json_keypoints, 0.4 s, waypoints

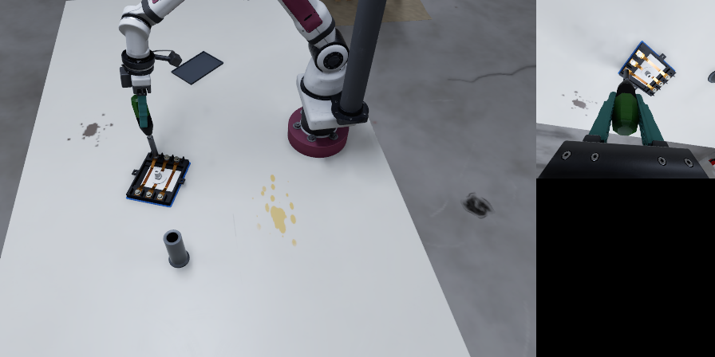R 458 24 922, 16 6 -98, -17 99 3, 34. Camera 275 837 1661, -10 -61 -78, -99 15 1
{"arm": {"points": [438.6, 16.4, 1039.8, 462.7, -2.6, 920.7, 453.7, 50.4, 922.6]}}

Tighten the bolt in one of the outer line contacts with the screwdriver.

{"arm": {"points": [435.2, 19.1, 1038.3, 458.5, 15.3, 920.2, 455.2, 35.0, 920.6]}}
